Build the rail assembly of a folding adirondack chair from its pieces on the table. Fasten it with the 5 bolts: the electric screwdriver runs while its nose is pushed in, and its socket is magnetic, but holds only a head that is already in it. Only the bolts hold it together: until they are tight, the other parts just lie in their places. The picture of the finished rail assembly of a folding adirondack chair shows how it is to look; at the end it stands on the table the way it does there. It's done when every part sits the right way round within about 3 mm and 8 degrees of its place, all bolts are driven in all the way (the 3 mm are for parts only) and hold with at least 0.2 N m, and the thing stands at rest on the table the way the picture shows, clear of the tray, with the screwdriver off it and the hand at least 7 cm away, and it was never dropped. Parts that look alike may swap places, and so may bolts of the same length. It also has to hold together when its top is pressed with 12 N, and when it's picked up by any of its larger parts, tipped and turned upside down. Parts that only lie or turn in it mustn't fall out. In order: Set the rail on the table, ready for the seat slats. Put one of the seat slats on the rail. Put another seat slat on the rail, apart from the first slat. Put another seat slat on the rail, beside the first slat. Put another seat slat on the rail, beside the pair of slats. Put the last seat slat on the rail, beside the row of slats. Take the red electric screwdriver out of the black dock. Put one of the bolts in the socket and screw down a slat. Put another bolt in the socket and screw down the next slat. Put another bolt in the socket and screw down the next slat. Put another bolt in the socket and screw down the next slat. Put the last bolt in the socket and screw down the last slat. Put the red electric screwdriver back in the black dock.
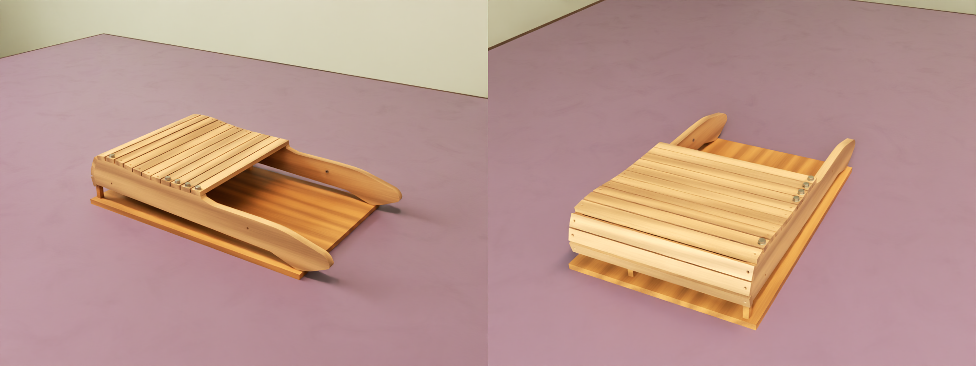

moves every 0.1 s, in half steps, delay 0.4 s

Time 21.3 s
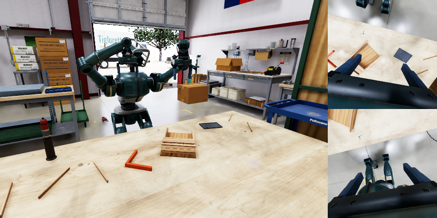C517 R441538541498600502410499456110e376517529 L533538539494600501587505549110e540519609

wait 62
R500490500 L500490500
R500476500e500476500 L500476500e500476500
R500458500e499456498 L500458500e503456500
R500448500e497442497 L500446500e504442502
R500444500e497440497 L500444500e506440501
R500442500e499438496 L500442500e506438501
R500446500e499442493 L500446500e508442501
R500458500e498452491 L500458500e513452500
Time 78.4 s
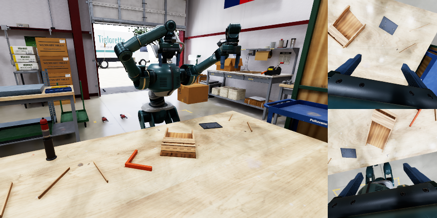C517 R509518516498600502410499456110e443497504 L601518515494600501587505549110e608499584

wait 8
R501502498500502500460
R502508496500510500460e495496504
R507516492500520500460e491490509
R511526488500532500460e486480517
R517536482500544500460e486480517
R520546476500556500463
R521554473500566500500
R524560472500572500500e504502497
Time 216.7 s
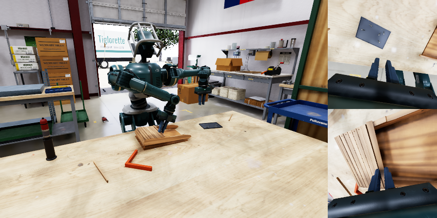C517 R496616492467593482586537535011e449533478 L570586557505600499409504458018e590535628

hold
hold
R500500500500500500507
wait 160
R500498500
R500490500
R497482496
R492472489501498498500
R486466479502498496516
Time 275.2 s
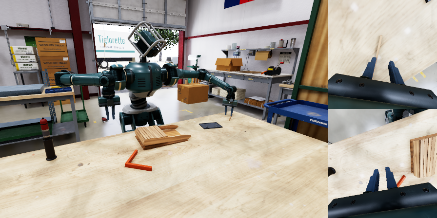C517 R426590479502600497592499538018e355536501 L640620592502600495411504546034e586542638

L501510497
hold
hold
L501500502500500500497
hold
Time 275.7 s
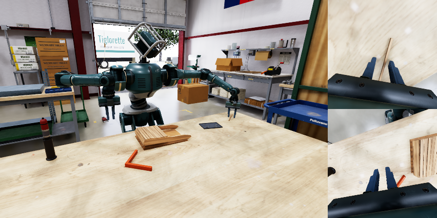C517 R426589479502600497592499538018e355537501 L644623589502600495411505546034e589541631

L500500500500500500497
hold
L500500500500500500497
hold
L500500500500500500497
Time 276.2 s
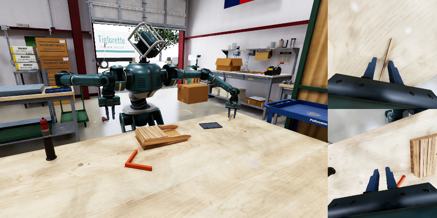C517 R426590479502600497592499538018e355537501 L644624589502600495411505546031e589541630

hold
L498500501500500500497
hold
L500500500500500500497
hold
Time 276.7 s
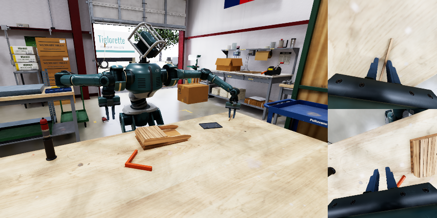C517 R426590479502600497592499538018e355537501 L644624589502600495411505546022e589541630

L500500500500500500497
L500500500
L500500500500500500497
hold
hold
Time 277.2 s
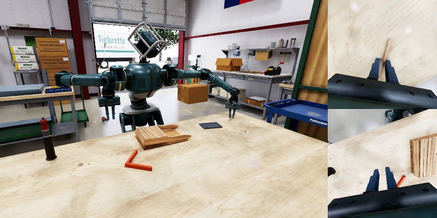C517 R426590479502600497592499538018e355537501 L644624589502600495412505546016e589541630

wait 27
L500500500500500500512
hold
hold
hold
hold
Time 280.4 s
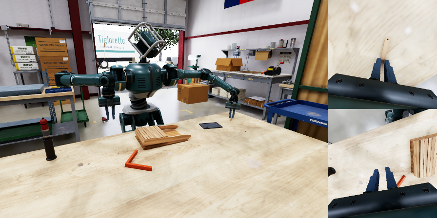C517 R426590479502600497592499538018e355537501 L644624589502600495412505546010e589541630

hold
hold
L501500497
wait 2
L500502500
L500506500e499508503
L500510500
L500510500
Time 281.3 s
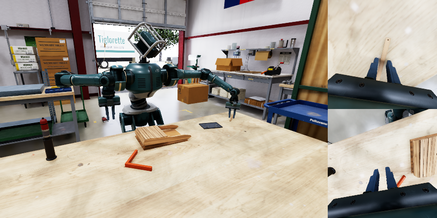C517 R426590479502600497592499538018e355537501 L644624589502600495411505546022e589541630

L500508500
L498508501
L500508500
R500500500 L500500500
hold
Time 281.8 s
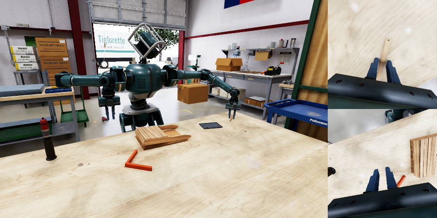C517 R426589479502600497592499538018e355538501 L644626589502600495411505546022e589542630

hold
hold
hold
hold
hold
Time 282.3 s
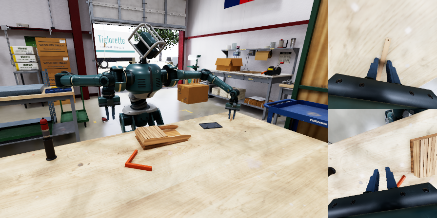C517 R426590479502600497592499538018e355537501 L644626589502600495412504546022e590542629

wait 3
L500498500
hold
L500498500
L500500500500500500497
hold
L500500500500500500497
hold
L500500500500500500497
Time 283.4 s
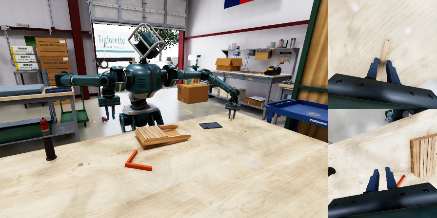C517 R426589479502600497592499538018e355537501 L644626589502600495412505546022e589542630

hold
L500500500500500500497
hold
L500500500500500500497
hold
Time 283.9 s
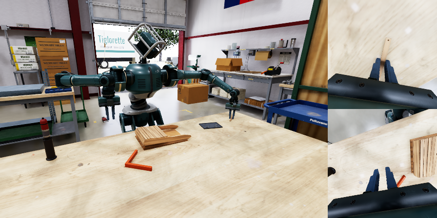C517 R426589479502600497592499538018e355537501 L644626589502600495412505546012e589542630

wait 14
L500496500
L500488500
L500474500
L500462500
L500448500
L497436497
L486432493499498503500
L474436484499496503500
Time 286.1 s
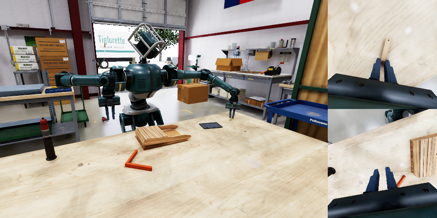C517 R426589479502600497592499538018e355537501 L644623589503600495412505546011e589542631

L459444473499492503500
L446454461500490504500
L431466450498486507500
L418476444498484507500
L410484441498484507500
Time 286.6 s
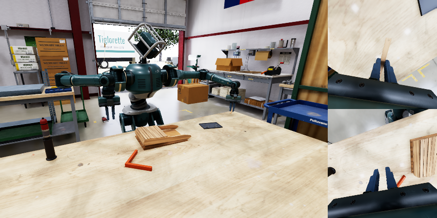C517 R426589479502600497592499538018e355537501 L642608587502600494411504545011e586543637

L409488439497484510500
L408490437497482510500
L404492437497482510500
L404494437499484509500
L407494438499484509500
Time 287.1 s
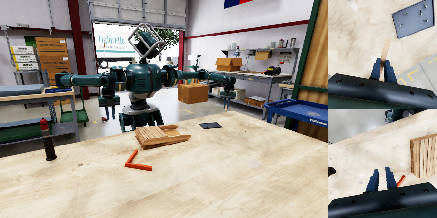C517 R426589479502600497592499538018e355537501 L625599576499600493406501535011e586543638

L408496437499482509500
L410496437497482510500
L408496437497482510500
L408498437499484509500
L407498438499484509500
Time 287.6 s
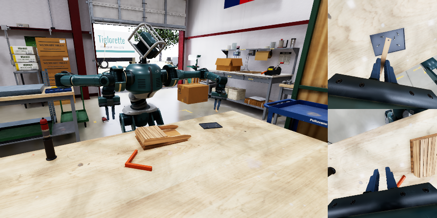C517 R426589479502600497592499538018e355537501 L598597559492599491402494519011e588541633

L407500438499482509500
L408500437499482509500
L408502437499484509500e506480418
L410502437499484509500
L408502437499482509500
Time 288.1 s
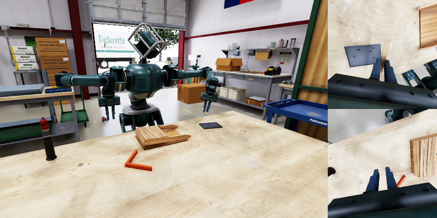C517 R426589479502600497592499538018e355537501 L574597542486598488401486504011e593536619

L408502437502482510500
L410502437502484510500e484488405
L410504437501484508500
L408504437499484509500
L408504437500484511500
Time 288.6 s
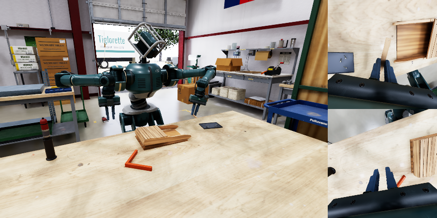C517 R426589479502600497592499538018e355537501 L550597526481597486403479488011e594532597

L408504437502482510500e459498413
L412510440501484508500
L418516444501486508500
L432524454501488508500
L447532465500490506500
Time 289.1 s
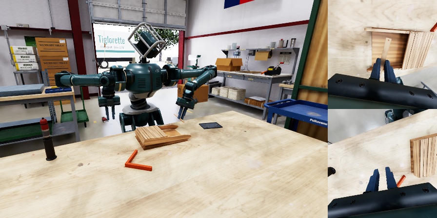C517 R426589479502600497592499538018e355537501 L525598510475595485408471474011e587531572

L464534475500492504500
L479532485
L491526493
L496518500
L500510500
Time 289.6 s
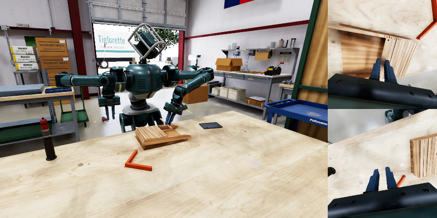C517 R426589479502600497592499538018e355538501 L506603497470594483414466462011e576534553

hold
hold
hold
hold
hold
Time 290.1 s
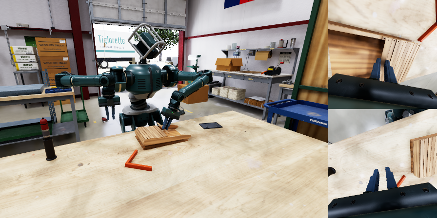C517 R426589479502600497592499538018e355538501 L502609495469594482415465461011e574538550

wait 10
L500502500
L500506500
L500512500500498500500
L500514500
hold
hold
hold
hold
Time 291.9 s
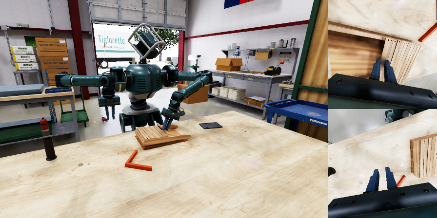C517 R426589479502600497592499538018e355538501 L503610495470594482415465460011e574538550

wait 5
L500502500
L500504500
L500506500
L500506500
L500506500
L500506500
hold
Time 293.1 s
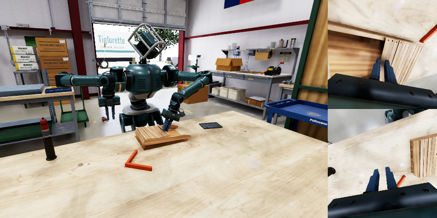C517 R426589479502600497592499538018e355538501 L503612495470594482415465460011e574539550

L500500500
hold
hold
hold
hold
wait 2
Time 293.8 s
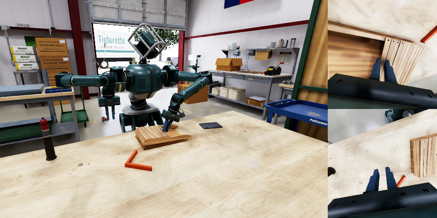C517 R426589479502600497592499538018e355538501 L502613495470594482415465460011e574540550

L500500500500500500507
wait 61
E492500
E470500
E438500
E404500
E376500
E356500
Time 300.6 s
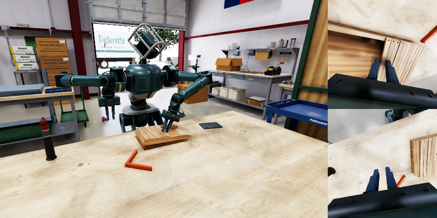C517 R426589479502600497592499538018e355538501 L502613495470594482415465460018e574540550

E348500
E352500
E369500
E395500
E431500
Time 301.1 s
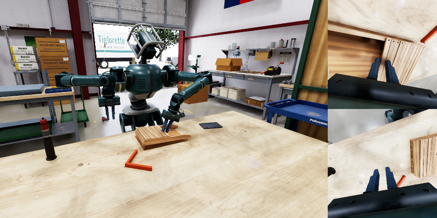C517 R426589479502600497592499538018e355538501 L502613495470594482415465460018e574540550

hold
hold
hold
hold
hold
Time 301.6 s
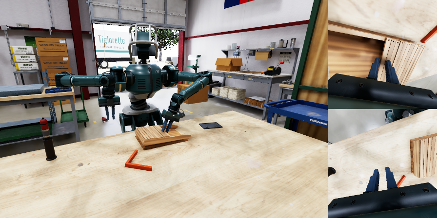C517 R426589479502600497592499538018e355538501 L502613495470594482415465460018e574540550

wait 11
R500496500 L500496500
R500490500 L500490500
R498478498500498500500 L502480502
R494464496500494500500 L508472508502500500500
R486452494500488500534 L520464520502500498500
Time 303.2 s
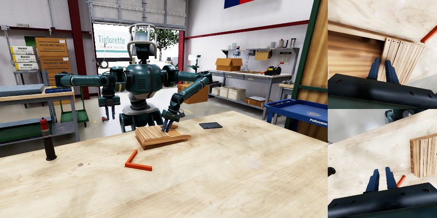C517 R426589479502600497592499538018e355538501 L502613495470594482415465460018e574540550

R476444488500480500500 L532460532502500494500
R462440480500468500500 L544462542504500492500
R450442472500454500500 L558470554506500492500
R438448466500444500500 L568478564506500490500
R430458462500436502500 L574482570506500488500
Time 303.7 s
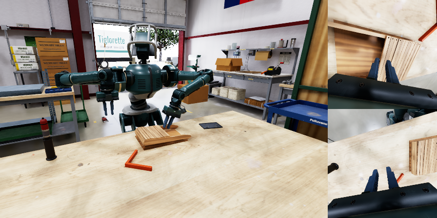C517 R424581478503600497590499544027e354537501 L505606497471594483415466460018e576536552

R422468460500432502500 L576484570506500488500e534478578
R420480458500428502500 L578484572506500488500
R420488458500430500500 L576484570506502488500
R424494460500434500500 L572484564506502488500
R428498462498436502500 L568484560506500488500
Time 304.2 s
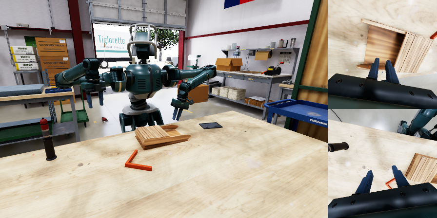C517 R408567469504600499560499580052e351539506 L522599513479597486413475458018e585530568

R426502462498434502500e492498514 L570482562506500488500
R420502458498430502500 L574482568506500488500
R418506456500426500500 L578482572506500488500
R420512456500426502500 L578484572508500488500
R422512456498428502500 L576482570508500488500
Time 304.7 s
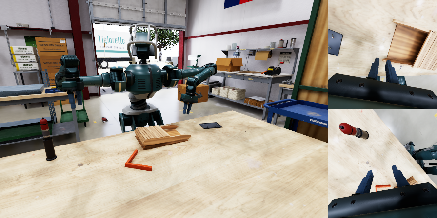C517 R387565458504600501504499600052e348542511 L540594530489599491411486458018e592528590

R426514458498432502500 L572482566506500488500
R436514464500442500500 L564482556506500490500
R450514472500454502500 L552486546504500492500
R464512480498466502500 L538490532504500494500
R478508486498478502500 L524494522502500494500
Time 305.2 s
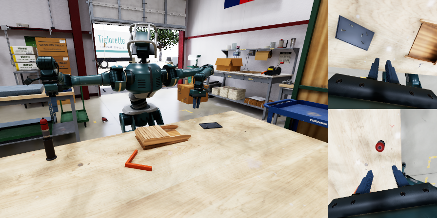C517 R367567447503600503448499586052e347542512 L558590546498600495410496457018e593531614

R488504492498488500500 L512498510
hold
L500500500502500500500
hold
hold
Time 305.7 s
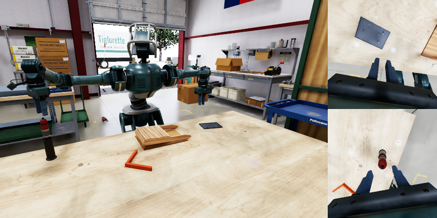C517 R355570440501600503420499559052e348541511 L570586557505600498410504457018e590536628

hold
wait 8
R500504500
R500510500
R500524500
R500538500
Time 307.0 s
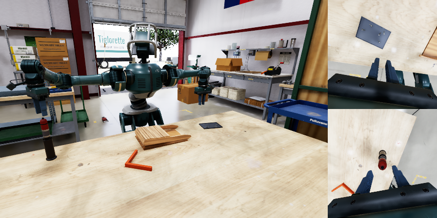C517 R355570440501600503419499559052e348541511 L570586557505600499410504457018e590536628

R500550500
R500560500502502500500
R500562500
R500560500500500500500
R500550502
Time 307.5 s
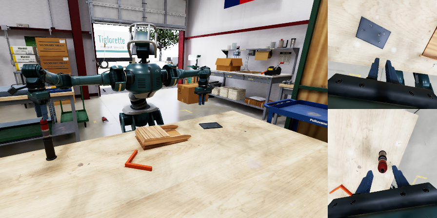C517 R355576440501600503419499559052e347541512 L570586557505600499410504457018e590536628

R500538502
R500526500
R500516498
R500508500
hold
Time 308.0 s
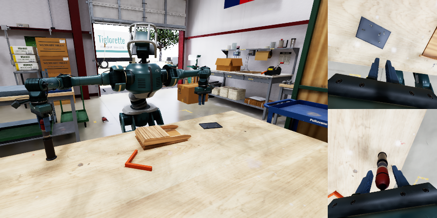C517 R355591440501600504419499559052e346542515 L570586557505600499410504457018e590536628

hold
R500500500
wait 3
R500502500
R500504500
R500506500
R500508500
R500508500
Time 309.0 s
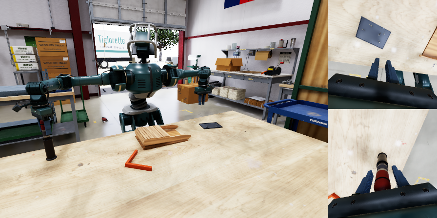C517 R355594440501600503419499559052e346543515 L570586557505600499410504457018e590536628

R500508500
R500500500
hold
hold
hold
